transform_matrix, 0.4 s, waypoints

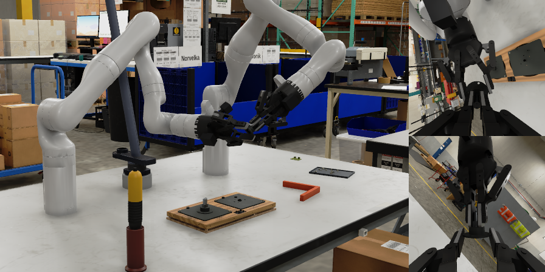R 445 35 1004, 99 17 2, 10 -66 74, 44. L 468 67 1029, -30 -74 -60, 22 56 -80, 9. Camera 1469 -1156 1275, -69 70 -18, 71 71 1
right matrix: -0.137 0.098 0.986 0.445 0.730 -0.662 0.168 0.035 0.669 0.743 0.019 1.004; gripper: 0.044
left matrix: -0.929 0.218 -0.299 0.468 0.370 0.558 -0.743 0.067 0.005 -0.800 -0.599 1.029; gripper: 0.009

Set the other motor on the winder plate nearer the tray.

right matrix: -0.142 0.102 0.985 0.445 0.728 -0.663 0.174 0.036 0.671 0.741 0.020 1.006; gripper: 0.057
left matrix: -0.928 0.222 -0.300 0.468 0.374 0.559 -0.740 0.066 0.003 -0.799 -0.601 1.027; gripper: 0.000
